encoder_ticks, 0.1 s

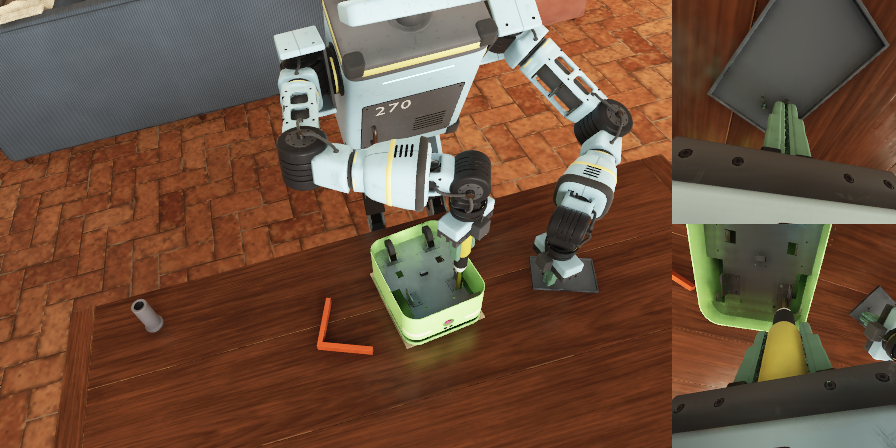R joints 121 14 -95 81 98 -89 37, 530 -37 1006, 0 -1 -100, -48 87 0, 36. L joints 78 32 -69 84 61 -88 -35, 531 199 775, 0 0 -100, 99 13 0, 2. Torso joints 437. Base. Camera 1095 -323 1862, -64 5 -77, 23 97 -13
3429,2211,970,2972,3166,1037,2474,36,2935,2413,1266,3004,2740,1049,1647,2,437,0,0,2048

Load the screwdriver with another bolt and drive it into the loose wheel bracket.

3424,2215,969,2979,3163,1043,2476,26,2934,2413,1265,3001,2740,1050,1644,0,437,0,0,2048
